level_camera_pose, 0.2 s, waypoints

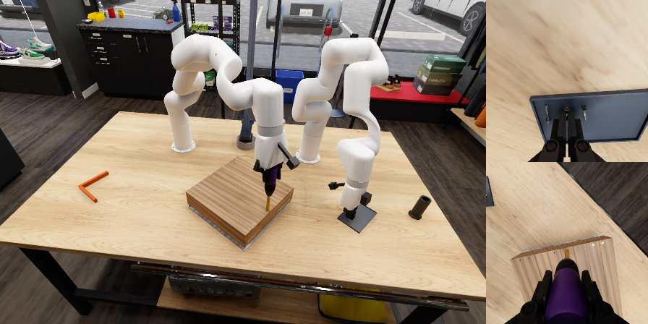R 105 540 611, 11 98 -14, -80 0 -60, 36. L 446 777 660, 10 99 -12, 79 0 62, 2. Camera 807, 2 63 78, 100 -3 0
R526635403511598486420500440036 L611694415510599488579500562002

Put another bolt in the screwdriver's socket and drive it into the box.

R526637403510599487420500440000 L612694415505600494579500562000
